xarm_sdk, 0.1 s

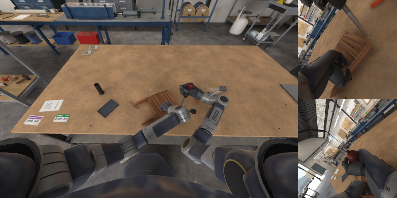R 471 -173 254, -23 97 1, 97 23 5, 0, tips 35 65 102, 20 39 66, 5 38 67, -9 33 62, -22 31 60. L 432 -122 60, -2 17 -98, -99 -14 0, 1, tips 18 -35 107, 19 -59 108, 6 -44 74, -10 -40 66, -22 -39 60. Base. Head 0 55. Camera 106 -2 698, 57 0 -82, 0 -100 0
right.set_servo_cartesian([470.9, -172.7, 254.2, 83.0, -87.2, -159.7])
right.set_gripper_position(0)
right.move_thumb(34.7, 65.4, 101.8)
right.move_index(20.2, 39.4, 66.4)
right.move_middle(5.3, 37.9, 66.5)
right.move_ring(-9.2, 33.2, 62.5)
right.move_little(-22.1, 31.4, 59.6)
left.set_servo_cartesian([431.6, -122.4, 60.1, -179.8, 9.9, -81.7])
left.set_gripper_position(10)
left.move_thumb(17.7, -35.3, 106.5)
left.move_index(18.6, -58.9, 107.7)
left.move_middle(6.3, -43.9, 74.2)
left.move_ring(-9.6, -40.2, 66.0)
left.move_little(-21.7, -38.8, 59.5)
base.move(0.0, 0.0, 0.0)
head.move(-0.1, 54.9)

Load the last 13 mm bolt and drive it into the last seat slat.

right.set_servo_cartesian([470.5, -169.3, 253.8, 88.8, -87.2, -165.4])
right.move_thumb(34.4, 67.3, 101.4)
right.move_index(21.1, 46.3, 56.6)
right.move_middle(5.2, 44.0, 57.5)
right.move_ring(-9.7, 42.0, 55.4)
right.move_little(-22.5, 41.8, 48.1)
left.set_servo_cartesian([431.5, -122.4, 60.2, -179.8, 9.9, -81.7])
left.set_gripper_position(12)
left.move_thumb(17.7, -35.0, 106.2)
left.move_index(18.0, -58.0, 108.4)
left.move_middle(6.2, -43.9, 74.4)
left.move_little(-21.5, -38.7, 59.5)
